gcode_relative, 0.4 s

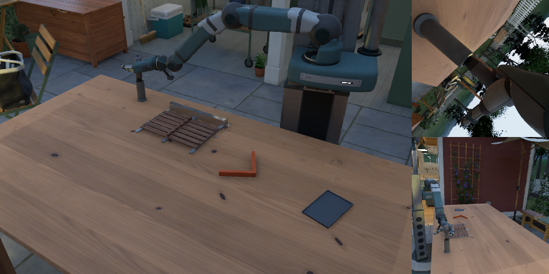R -30 -835 168, -65 -75 -12, 76 -65 -8, 95, tips 15 -8 124, 21 101 126, 4 102 125. Base. Camera 1469 41 880, -79 -28 -55, -32 95 -1

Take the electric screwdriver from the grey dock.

G91 G1 X0.0 Y0.0 Z0.0 A0.0 B0.0 C0.0 S42.7
M100 (thumb) 9.9 28.3 2.3
M100 (index) -0.1 -47.5 -10.2
M100 (middle) 1.1 -31.7 -6.3
